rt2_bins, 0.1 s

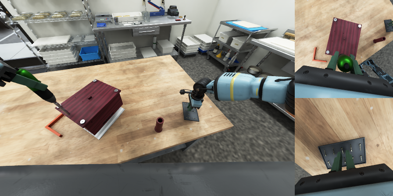R 546 -294 790, 0 1 -100, 99 -13 0, 13. L 410 345 1138, 37 -22 -90, -50 -86 0, 32. Base. Camera 170 -1 1350, 64 -1 -76, -1 -100 0

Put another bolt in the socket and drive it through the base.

0 128 128 128 128 128 128 226 128 128 127 128 128 128 255 128 128 128
